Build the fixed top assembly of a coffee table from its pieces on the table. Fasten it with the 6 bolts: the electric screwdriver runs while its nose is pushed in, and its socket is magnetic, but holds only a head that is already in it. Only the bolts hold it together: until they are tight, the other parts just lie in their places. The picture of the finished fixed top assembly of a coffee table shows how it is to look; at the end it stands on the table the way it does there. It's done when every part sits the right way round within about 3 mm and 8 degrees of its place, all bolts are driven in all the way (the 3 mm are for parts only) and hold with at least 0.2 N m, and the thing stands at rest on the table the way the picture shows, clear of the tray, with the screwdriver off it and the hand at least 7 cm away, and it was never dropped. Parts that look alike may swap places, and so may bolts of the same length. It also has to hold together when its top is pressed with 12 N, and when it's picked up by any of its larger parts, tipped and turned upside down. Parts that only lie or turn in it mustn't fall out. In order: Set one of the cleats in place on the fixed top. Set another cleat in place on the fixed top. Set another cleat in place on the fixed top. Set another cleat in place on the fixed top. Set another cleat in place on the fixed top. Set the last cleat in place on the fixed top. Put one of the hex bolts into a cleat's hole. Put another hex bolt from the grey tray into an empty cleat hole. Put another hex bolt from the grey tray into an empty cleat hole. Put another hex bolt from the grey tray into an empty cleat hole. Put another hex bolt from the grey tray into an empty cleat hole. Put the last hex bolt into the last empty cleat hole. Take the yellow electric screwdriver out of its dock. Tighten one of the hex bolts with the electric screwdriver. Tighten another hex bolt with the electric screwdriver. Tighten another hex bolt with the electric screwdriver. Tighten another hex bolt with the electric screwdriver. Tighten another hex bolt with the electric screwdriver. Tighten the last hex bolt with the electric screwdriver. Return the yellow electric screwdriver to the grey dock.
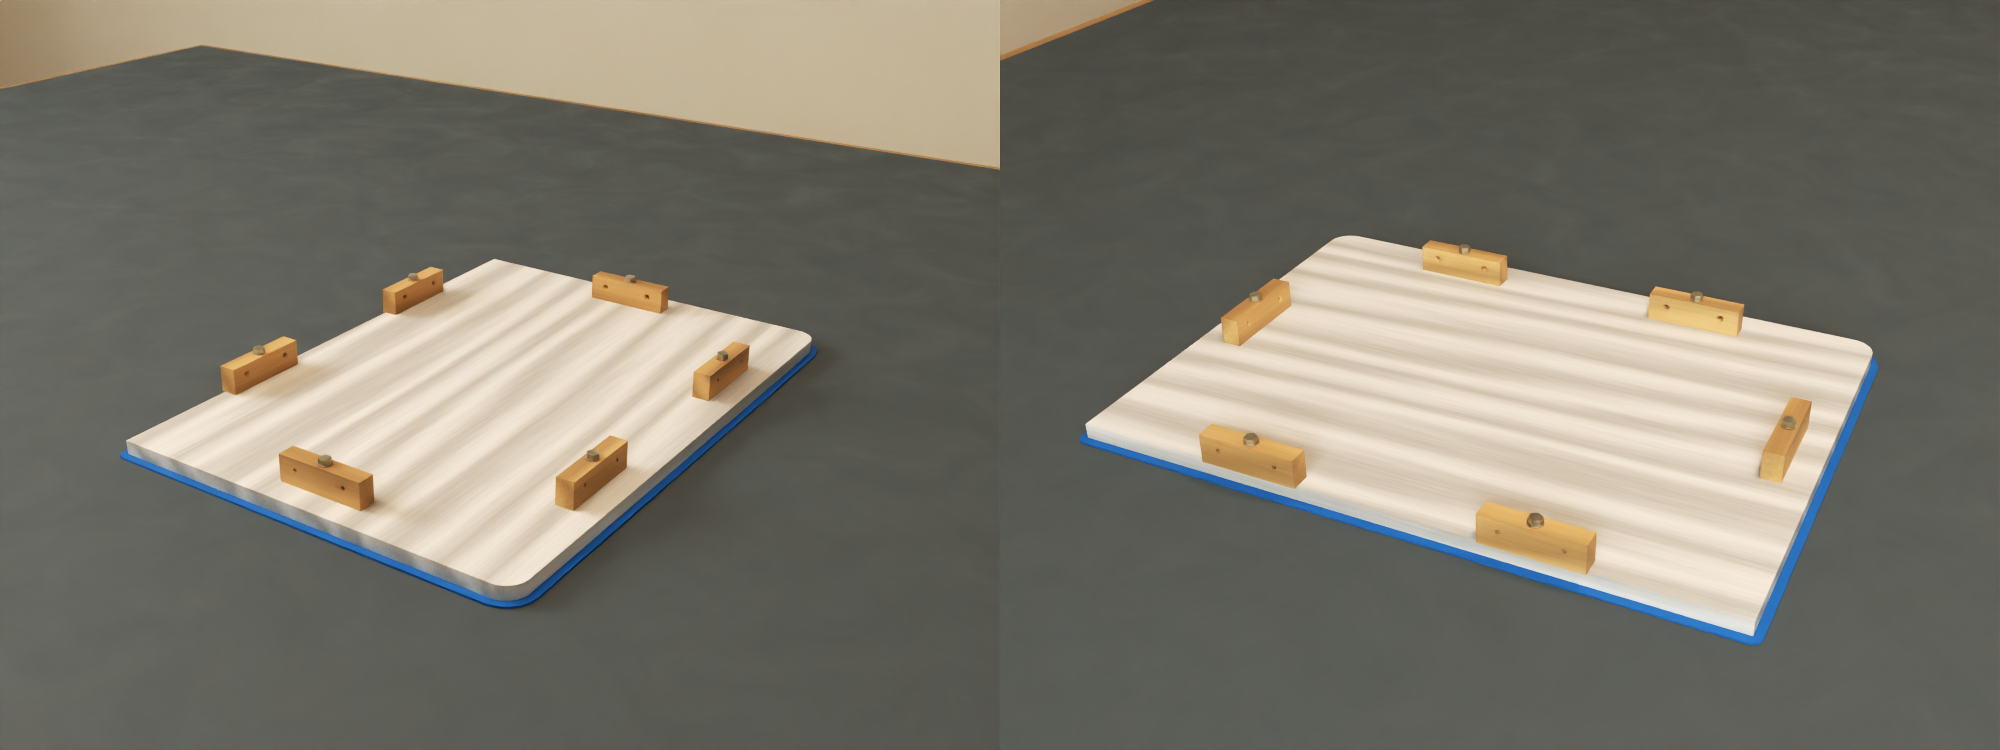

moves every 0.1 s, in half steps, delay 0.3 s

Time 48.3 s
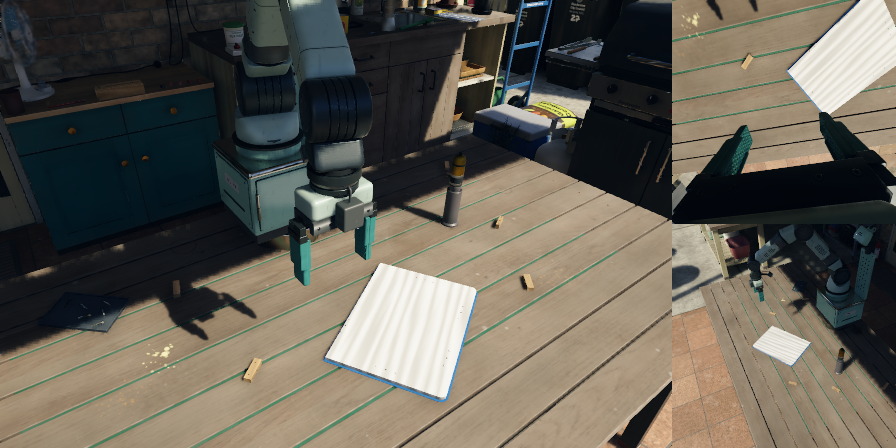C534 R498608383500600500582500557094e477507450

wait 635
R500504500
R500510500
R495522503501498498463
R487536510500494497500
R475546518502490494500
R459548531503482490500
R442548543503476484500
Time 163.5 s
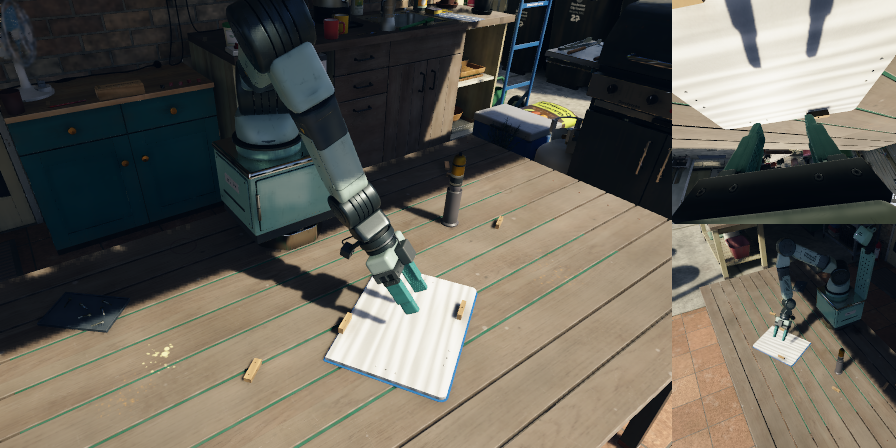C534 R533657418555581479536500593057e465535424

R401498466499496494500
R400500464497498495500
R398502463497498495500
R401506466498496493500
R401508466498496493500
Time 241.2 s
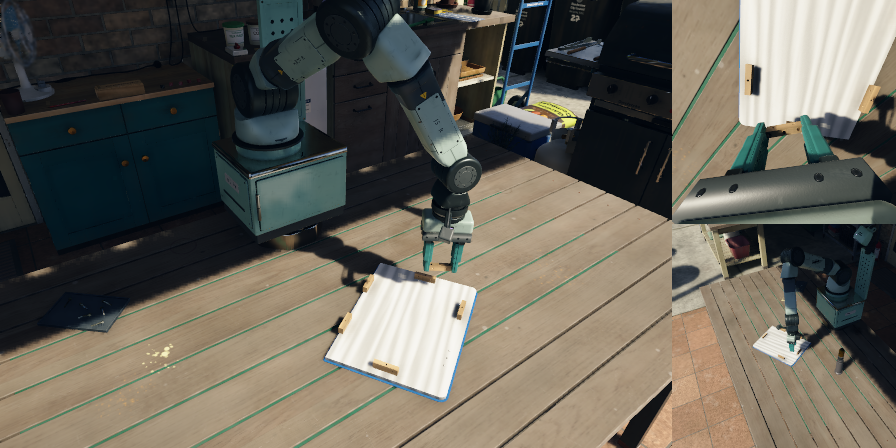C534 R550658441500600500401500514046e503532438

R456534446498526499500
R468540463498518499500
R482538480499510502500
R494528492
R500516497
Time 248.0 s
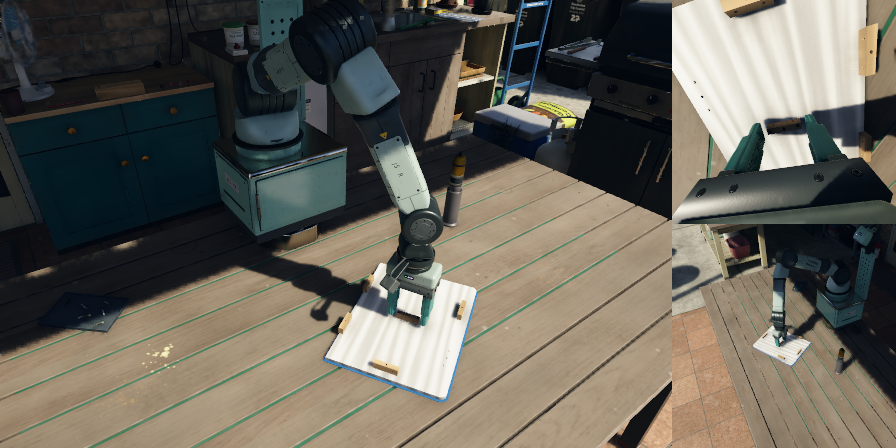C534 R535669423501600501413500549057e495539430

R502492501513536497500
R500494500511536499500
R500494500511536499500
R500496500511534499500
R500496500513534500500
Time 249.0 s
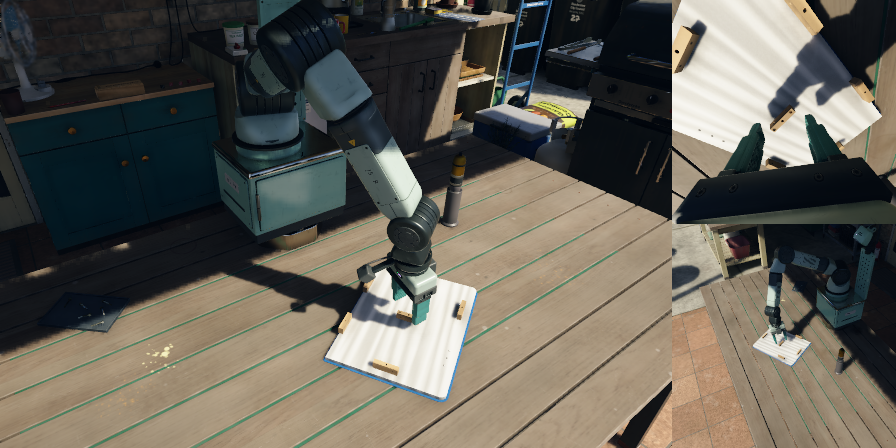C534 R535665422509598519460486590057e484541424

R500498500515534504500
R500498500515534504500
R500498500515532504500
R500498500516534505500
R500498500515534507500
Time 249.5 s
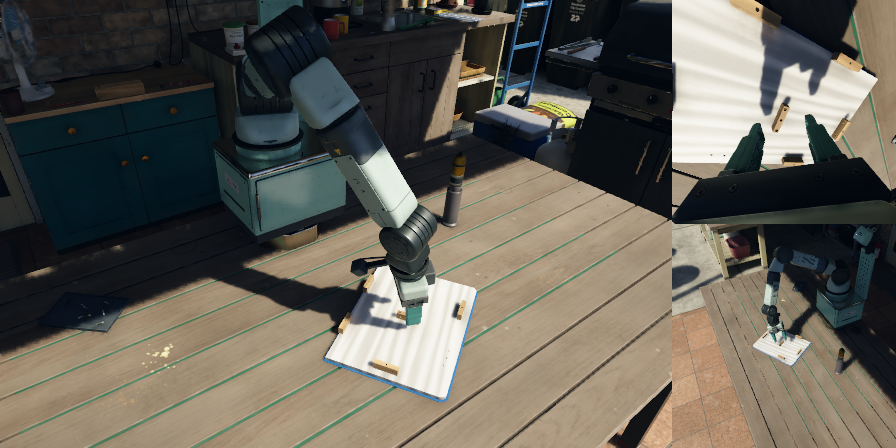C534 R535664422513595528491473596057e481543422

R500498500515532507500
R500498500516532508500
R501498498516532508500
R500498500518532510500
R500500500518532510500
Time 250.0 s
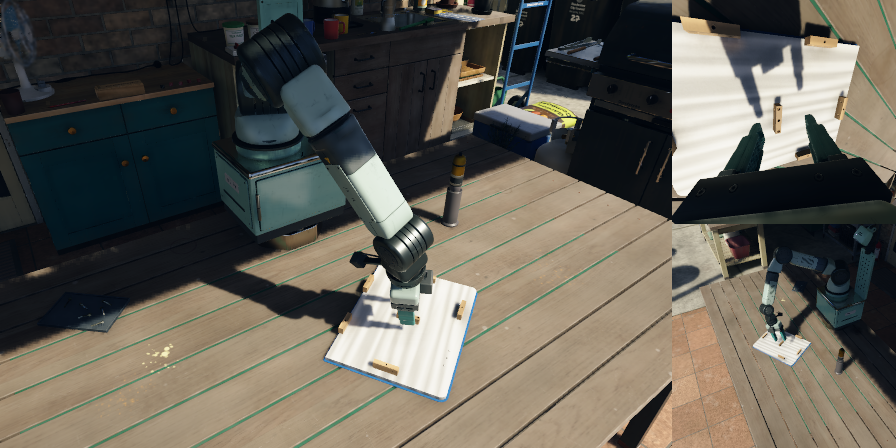C534 R535664422518591537523460589057e478546421

R500500500518532510500
R500500500517530511500e491514492
R500498500518530512500
R500500500518530512500
R498500499518530512500
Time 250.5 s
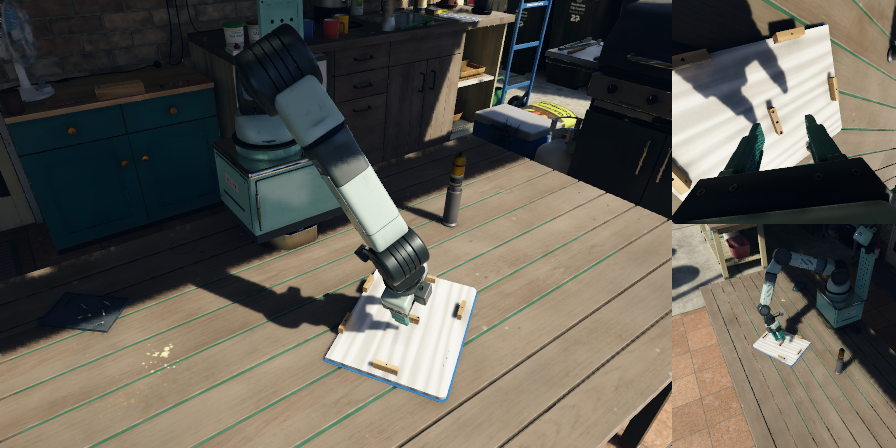C534 R535663422522586546554450567057e477549419

R500500500518528512500
R500500500518528512500
R500500500520530514500
R500500500521528515500
R500500500521528515500
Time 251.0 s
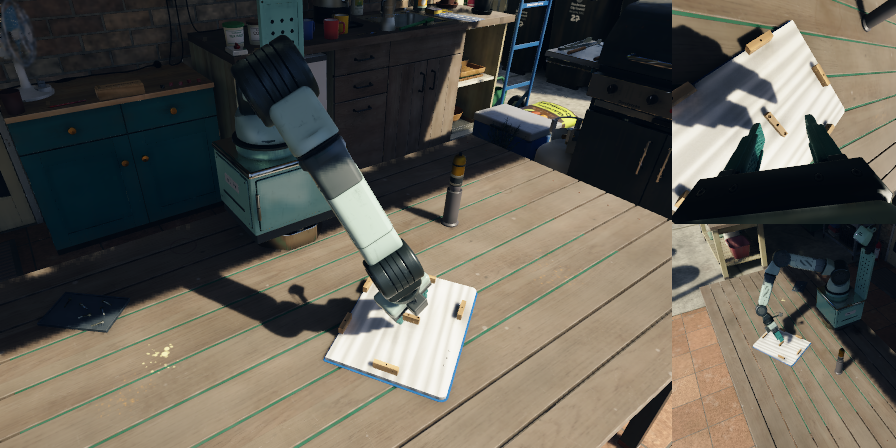C534 R535663422525581553574448543057e477552418

R500500500519526515500
R500500500520526516500
R502500501520526516500
R500500500520526516500
R500500500522524518500
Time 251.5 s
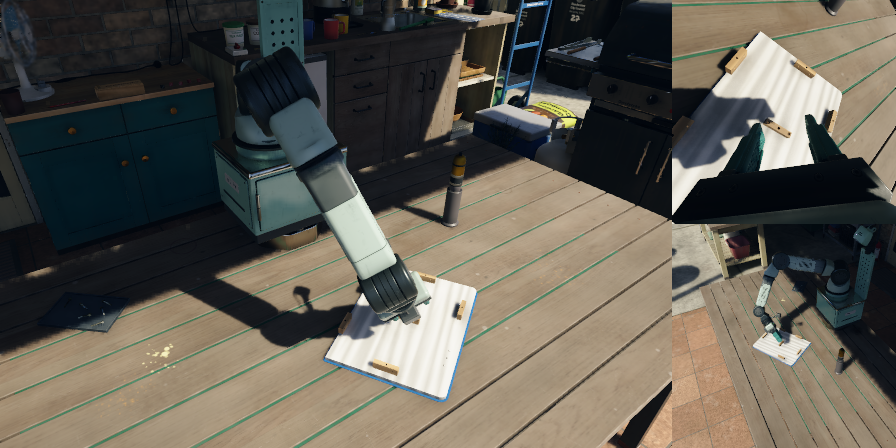C534 R535663422529574560589455512057e478556417

R500502500522524518500
R500502500522524518500
R499502502523524519500
R502502501520522519500
R500502500520520519500
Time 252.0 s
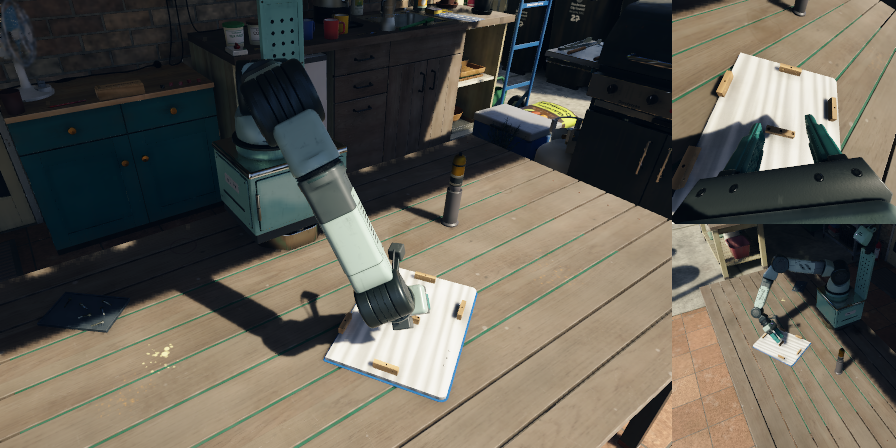C534 R535663422532567567594472482057e479560416

R500502500520518516500
R500504500515514513500
R500504500511510512500
R500504500508506506500
R500504500503504503500
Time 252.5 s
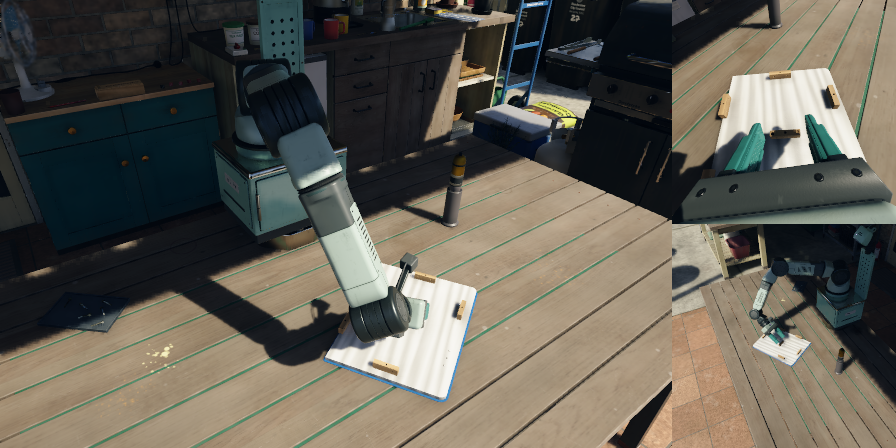C534 R535664422535559573592494461057e481565416

R500502500502502501500
R500500500
hold
hold
hold
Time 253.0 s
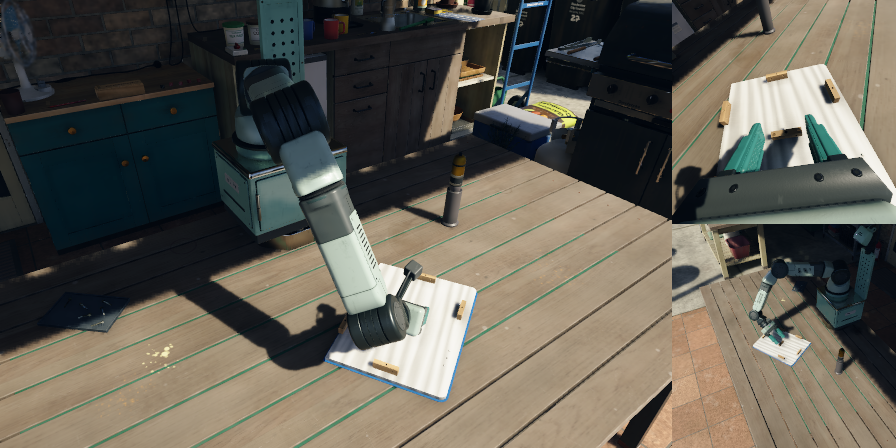C534 R535665422535557574590500457057e481566416

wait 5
R500502500
R500508500
R500514500
R500516500
R500516500
R500514500
R500510500
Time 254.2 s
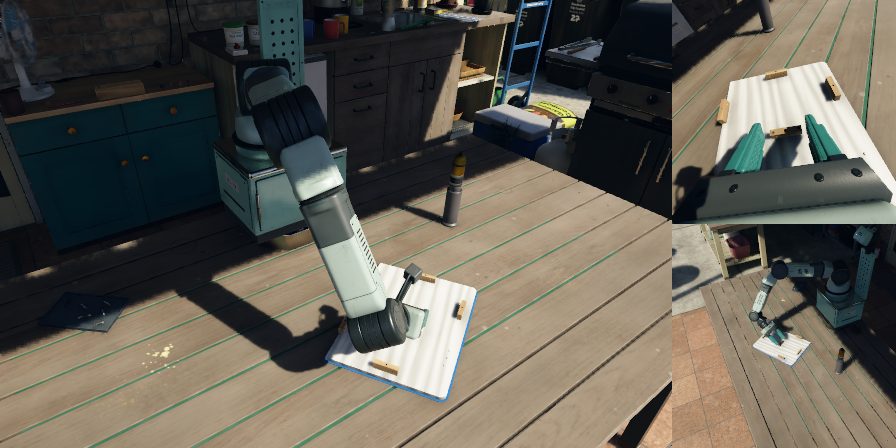C534 R535668422535557574590500457057e482568416

R500508500
R500506500
hold
hold
R500500500500500500460
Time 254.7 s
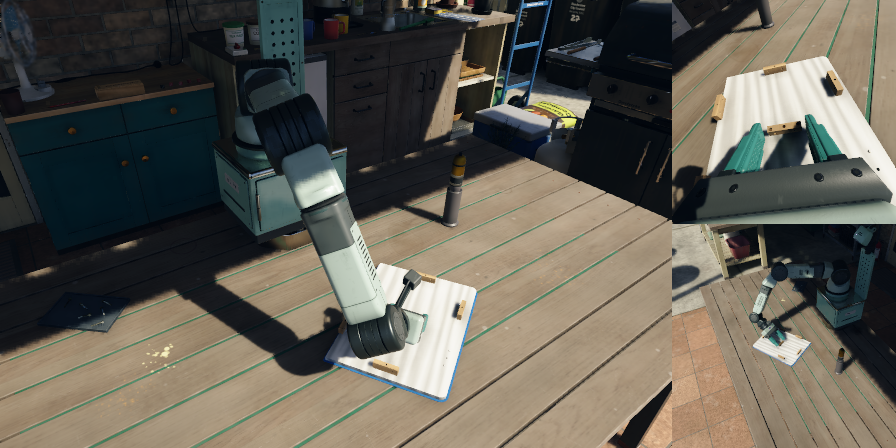C534 R535670422535557574590500457057e482571415

R500500500500500500460
R500500500500500500460
R500500500500500500490
R500500500500500500490
R500500500500500500490
hold
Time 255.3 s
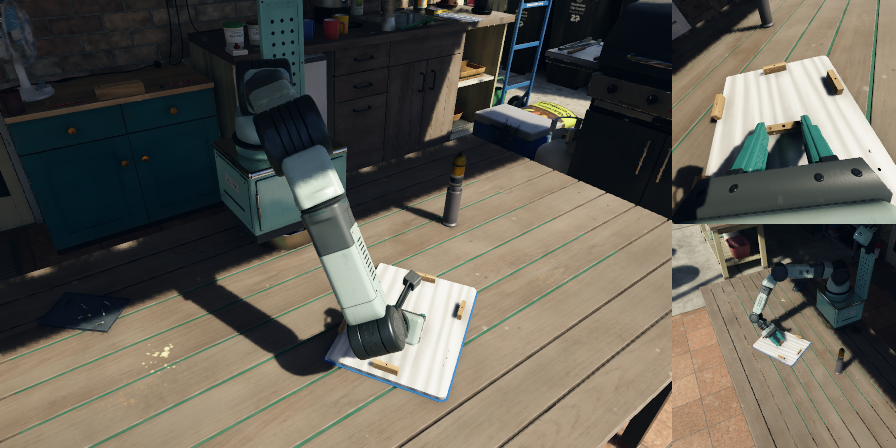C534 R535670422535557574590500457046e482571415

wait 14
R500498500
R500490500
R502484501497500500500
R502480504489498501500
R501480506482496500500
R502484507473496501500
R504488508469496503500
R504490508466494503500
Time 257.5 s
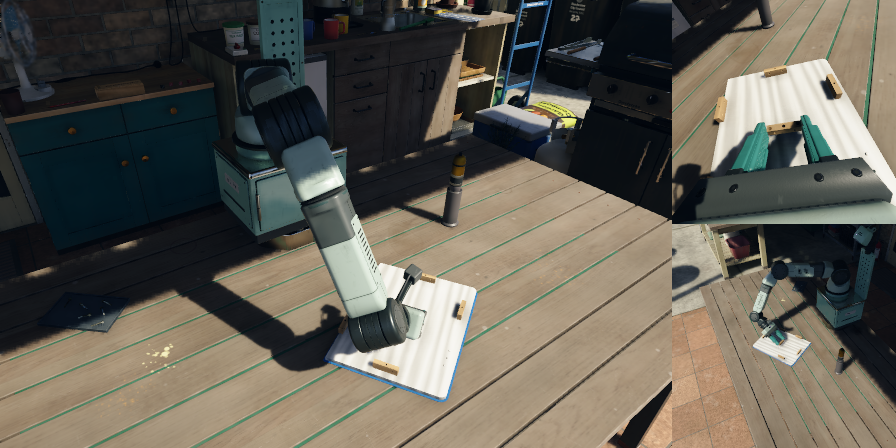C534 R535666423534563570591497458046e482563417

R504492508463492504500
R505492509463492504500
R504494508463492504500
R502496510462492505500
R502496510464492506500
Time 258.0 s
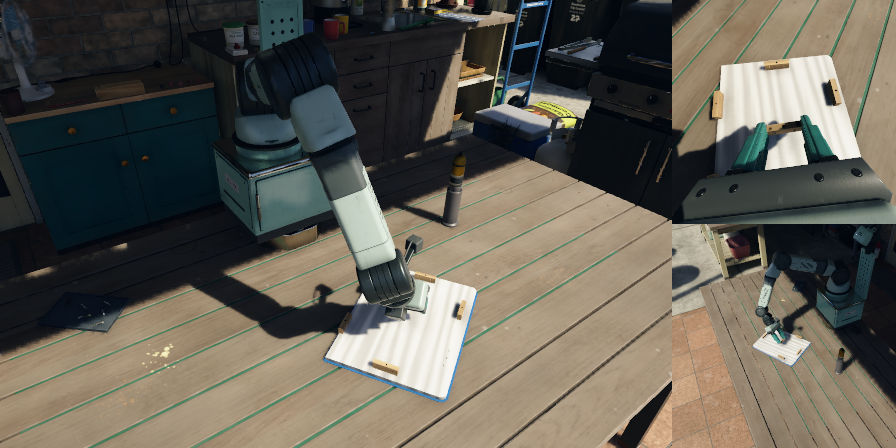C534 R536664425530581551593488465046e486545423

R504498508464490506500
R505498509464490506500
R505500509465492508500
R504500511464490509500
R502502510464490509500
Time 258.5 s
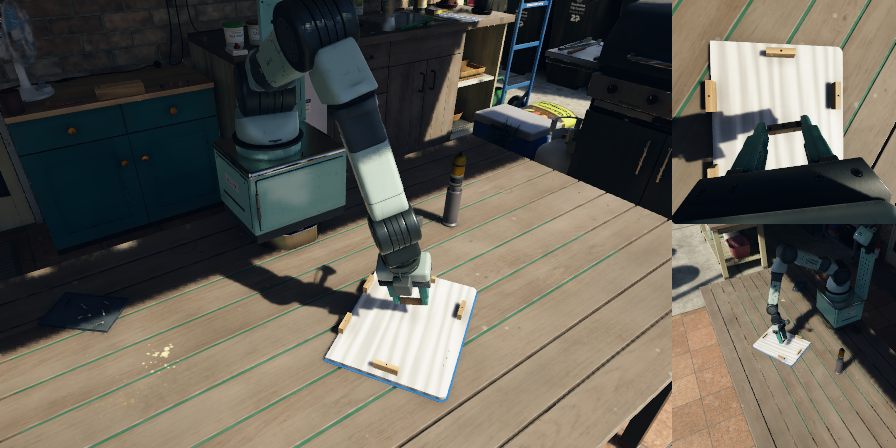C534 R537663428523595522596481479046e494532433

R504502511466490511500
R505504509464490512500
R505506509464490512500
R502506510466492513500
R502508510466492513500
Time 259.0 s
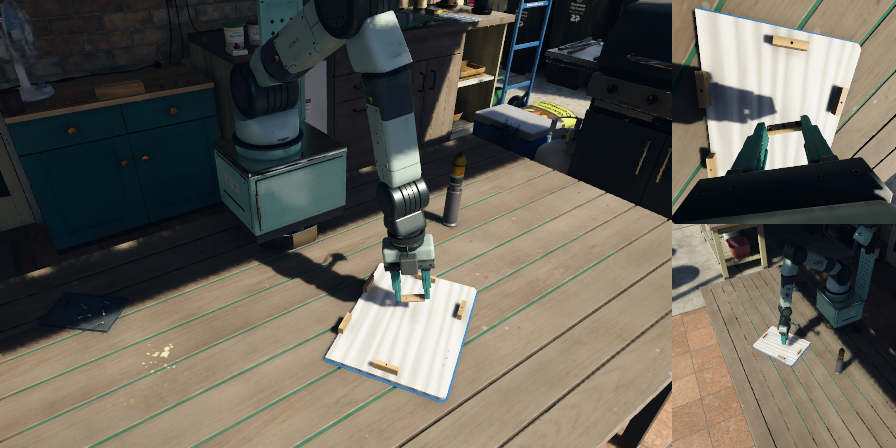C534 R538663430515599492599484493046e513527451

R504510508469492513500
R504514508471492513500
R504518508476494511500
R501520506481496508500
R500518503489498504500
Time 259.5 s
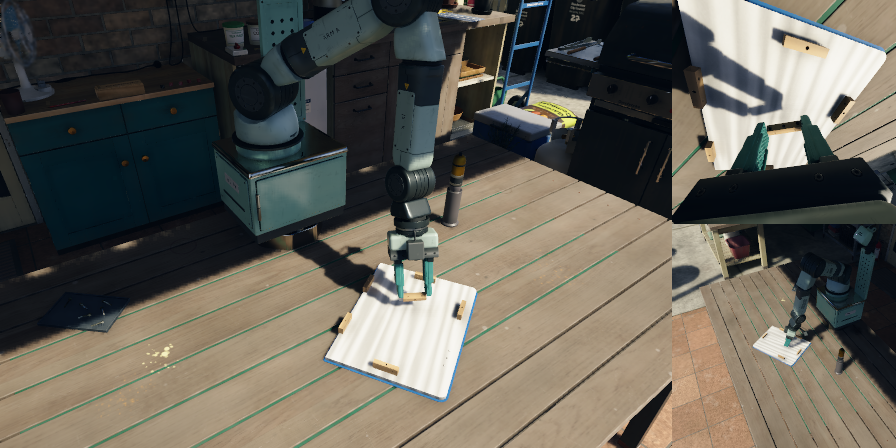C534 R539665433507593463600495505046e534533478

R502516501
hold
R499504502
hold
hold
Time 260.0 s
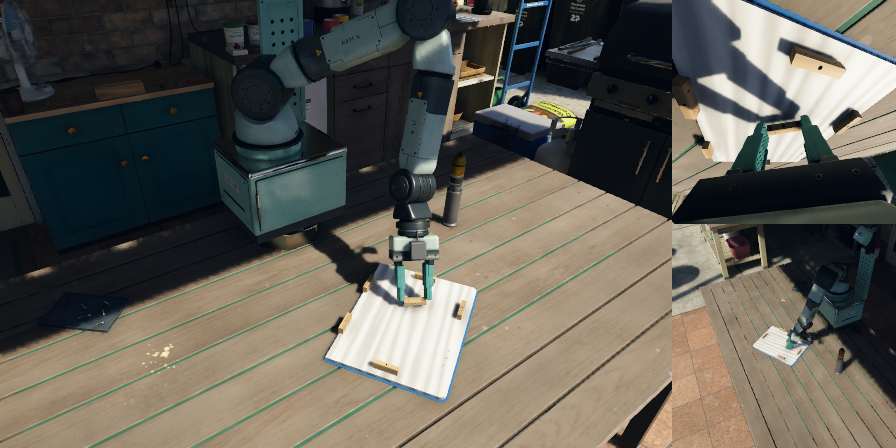C534 R540670434504588453600500508046e540540486

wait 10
R500502500
R500506500
R500506500
R500504500
hold
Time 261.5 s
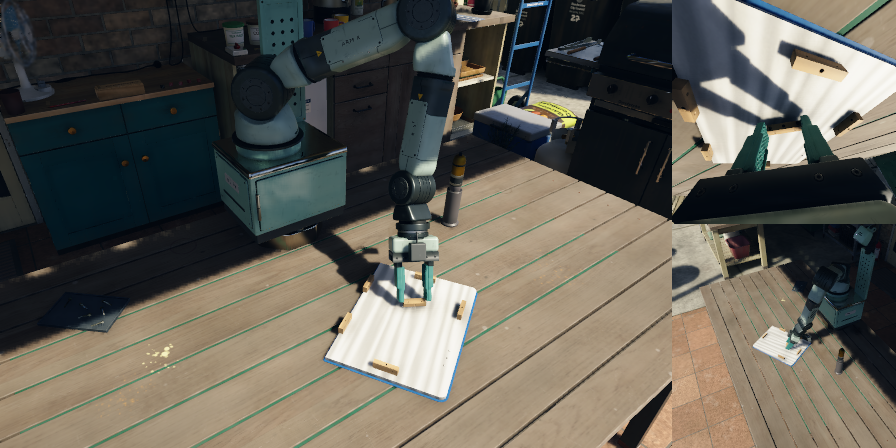C534 R540670434504588453600500508046e541541486

R500502500
hold
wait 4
R500502500500500500514
R500502500500500500511
hold
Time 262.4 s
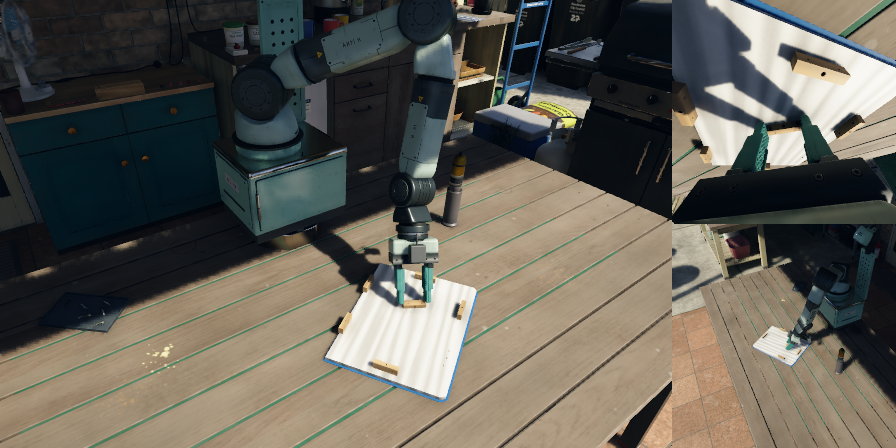C534 R540671434504588453600500508046e541541486

hold
hold
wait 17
R500494500
R500488500503500500500
R500482500508500499500
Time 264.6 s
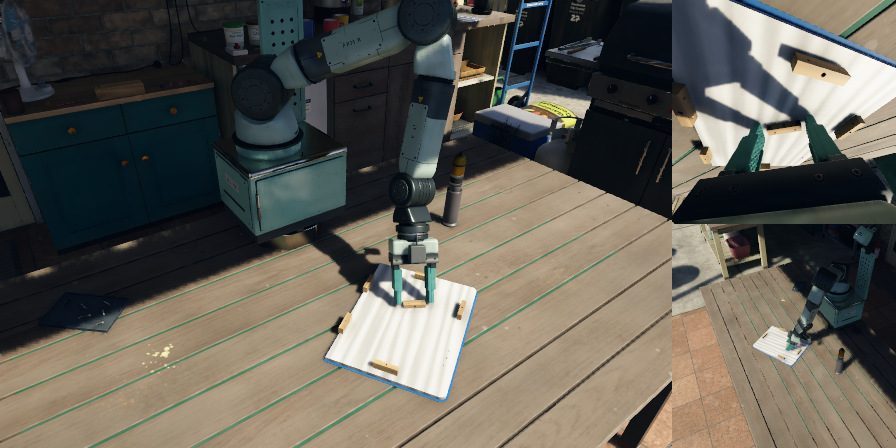C534 R540671434504588453600500508057e541542486

R498478499514500501500
R500480500522500502500
R503486500530500501500
R501488498534500502500
R501488498536500501500
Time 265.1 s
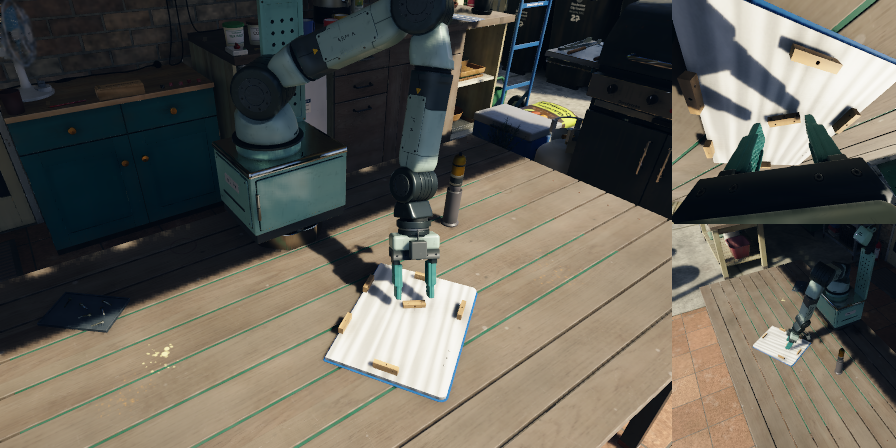C534 R540667434503593462600500508057e536534480

R498490499538500500500
R498492499538500500500
R501494498537500502500
R501496498537500502500
R501498498538502500500
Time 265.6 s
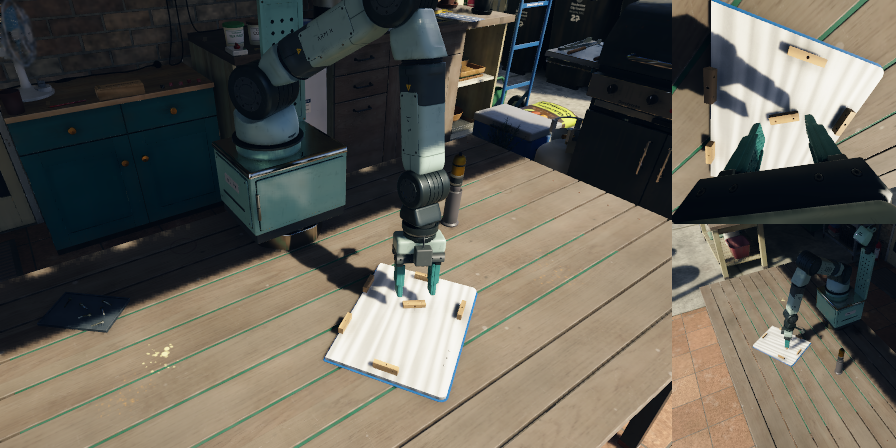C534 R540664433501600495600499508057e522529460

R500498500538502500500
R500498497540500502500
R498500499539500503500
R500500500537500502500
R500500500537500502500
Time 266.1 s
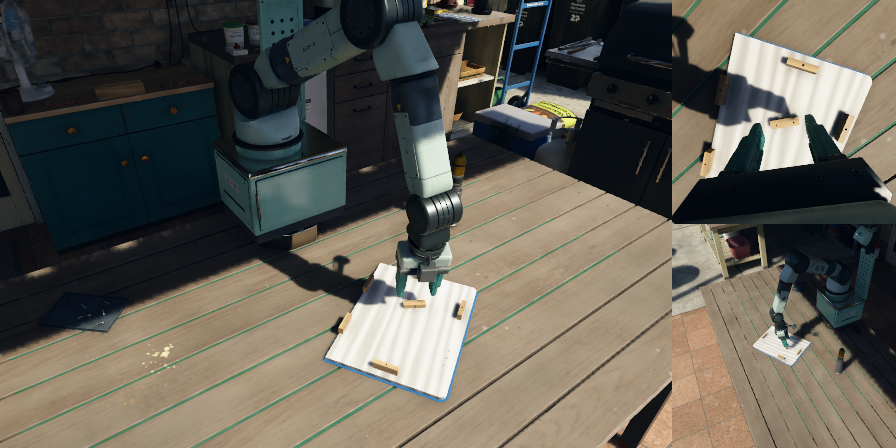C534 R540663433499595530600499507057e514535445

R500500500538500500500
R500500500538502500500
R500500500537502502500
R500500500537500502500
R500502500534500502500
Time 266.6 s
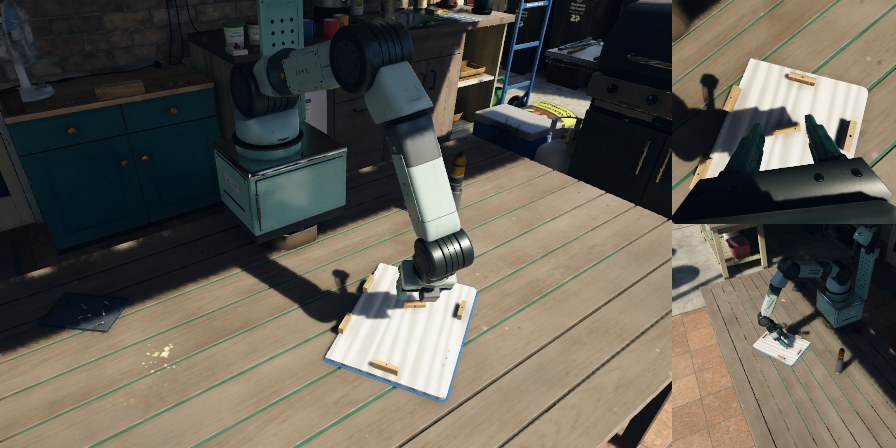C534 R540663433497577564600499506057e511550434

R500504500532500503500
R500504500527500502500
R500504500523500501500
R500506500516500500500
R500508500510500500500
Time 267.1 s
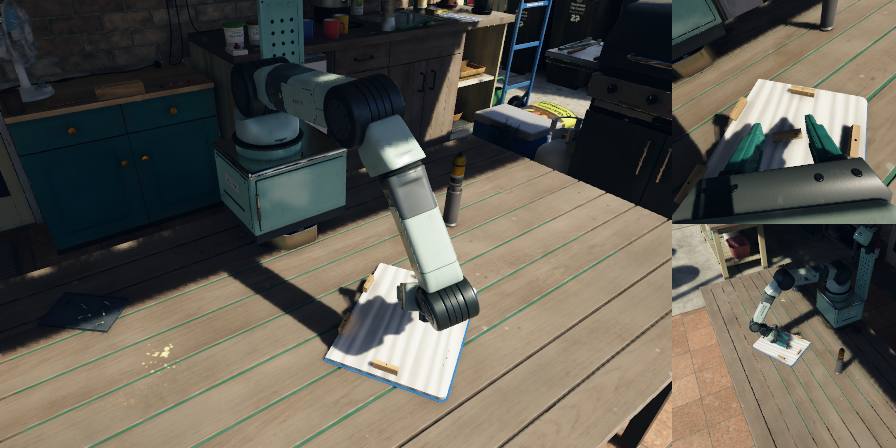C534 R540663433495557582600500506057e509569427

hold
hold
hold
hold
hold
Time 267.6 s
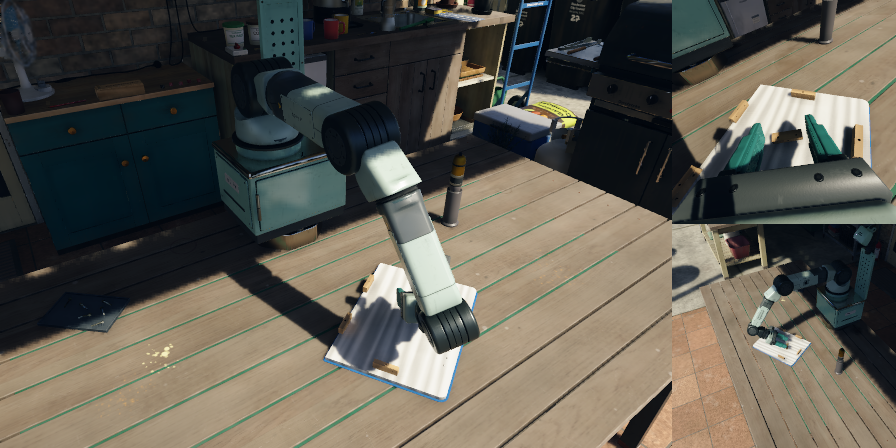C534 R540664433495550587600500506057e508576426

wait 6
R500506500
R500512500
R500516500
R500516500
R500514500
R500514500
R500510500
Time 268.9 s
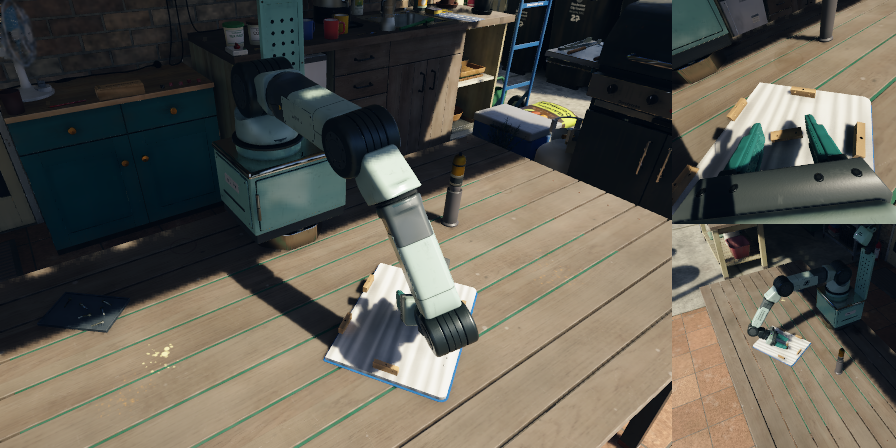C534 R540667433495550587600500506057e508579426

R500506500
hold
hold
R500500500500500500460
R500500500500500500460
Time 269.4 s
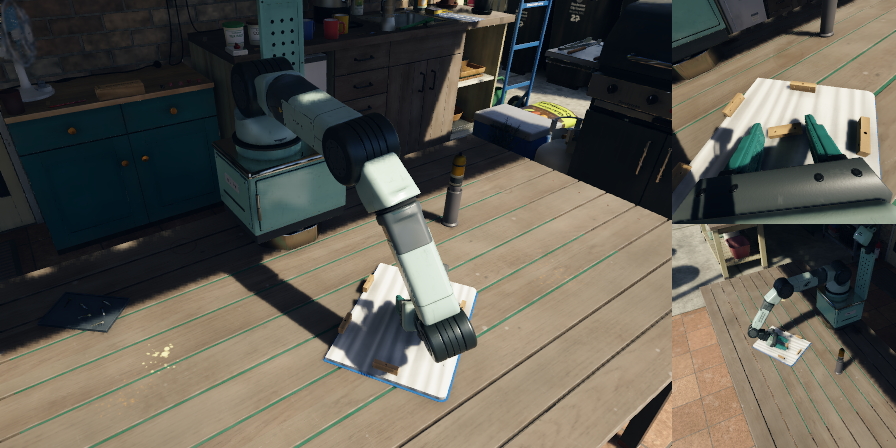C534 R540670433495550587600500506057e508581426

R500500500500500500460
R500500500500500500490
R500500500500500500490
R500500500500500500490
hold
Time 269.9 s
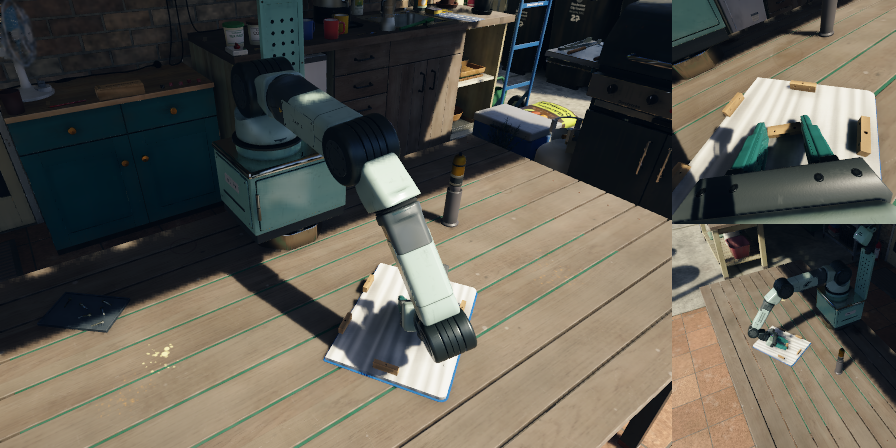C534 R540670433495550587600500506046e508581426

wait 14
R500498500
R500492500
R500484497498500499500
R502478491494498492500
R503474487487496487500
R503476484484494482500
R504482480479492478500
R505488478476492475500
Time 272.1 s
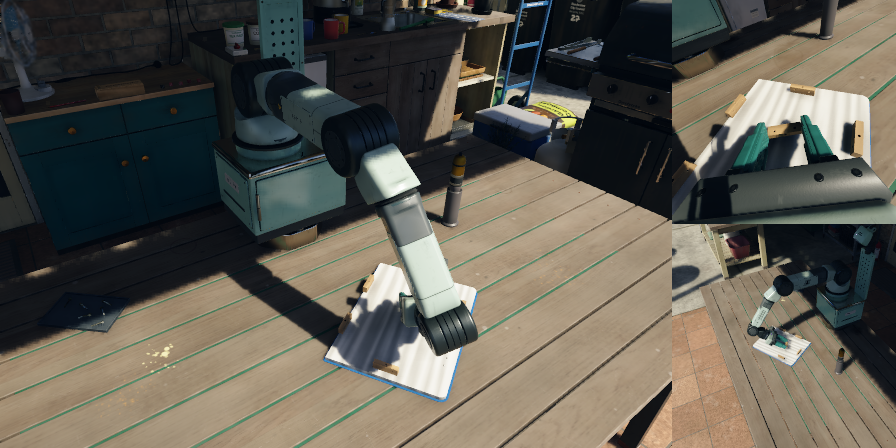C534 R540665431496554584600495508046e507574426

R506488477473490476500
R506490474472490474500
R506494474472488474500
R505496475472488474500
R506494477472488477500
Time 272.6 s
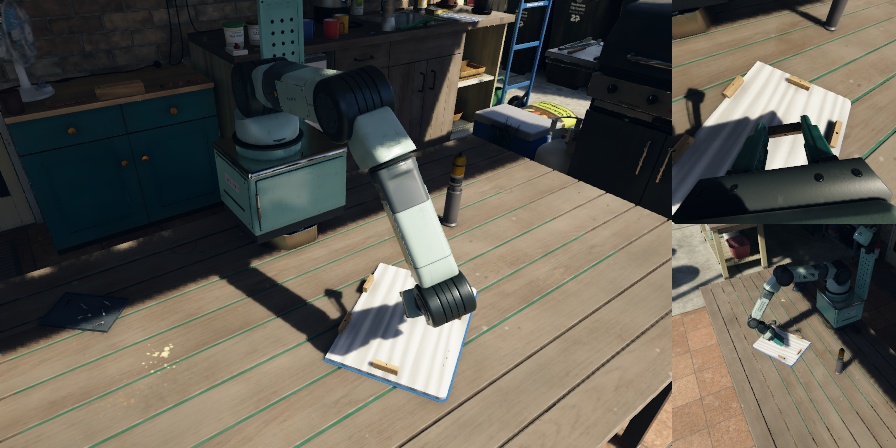C534 R542662425504571570595475519046e504559426

R505496475472488480500
R506498477471486479500
R506498477471486479500
R506498474470484480500
R506498477471484482500
